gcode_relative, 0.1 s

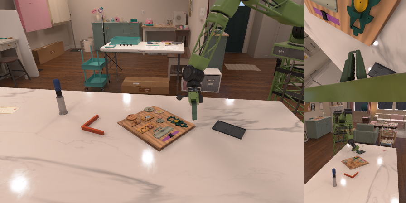R 1010 -9 55, 34 51 -79, -63 -50 -59, 6. Base. Camera 1653 575 593, -49 -74 -45, -83 55 0

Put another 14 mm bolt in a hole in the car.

G91 G1 X9.4 Y-4.9 Z0.2 A-4.5 B-2.1 C5.3 S0.2
